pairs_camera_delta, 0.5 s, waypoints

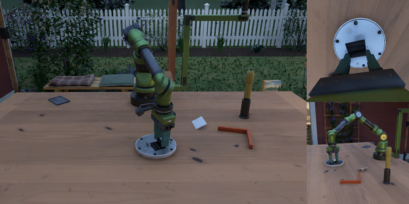R 30 143 960, -3 90 44, -44 -41 80, 48. Camera 539, 0 -92 -38

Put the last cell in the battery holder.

position x=+0 y=+5 z=+2 grip=-4
